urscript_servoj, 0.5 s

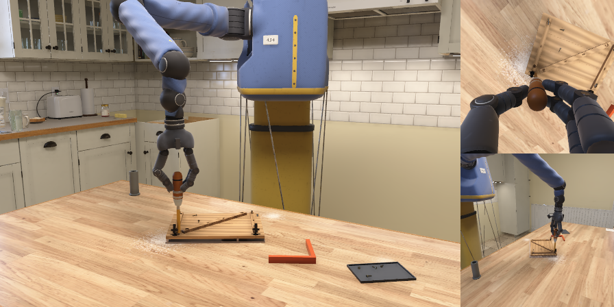R joints 94 37 -123 86 -60 7 27, 823 -307 187, -4 2 -100, -39 92 3, 18, tips 0 -25 175, 15 18 177, -15 14 176. Torso joints 901. Base. Camera 2032 17 523, -97 -13 -19, -13 99 0
servoj([1.6477, 0.6389, -2.1536, 1.5030, -1.0455, 0.1285, 0.4638])
rq_move(225)
set_thumb([0.000, -0.025, 0.175])
set_index([0.015, 0.018, 0.177])
set_middle([-0.015, 0.014, 0.176])
set_torso([0.901])
set_base([0.000, 0.000, 0.0000])

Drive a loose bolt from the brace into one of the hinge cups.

servoj([1.6494, 0.6371, -2.1518, 1.5007, -1.0484, 0.1307, 0.4635])
rq_move(250)
set_thumb([0.000, -0.005, 0.167])
set_index([0.015, -0.002, 0.168])
set_middle([-0.015, 0.002, 0.171])
set_base([0.000, 0.000, -0.0001])
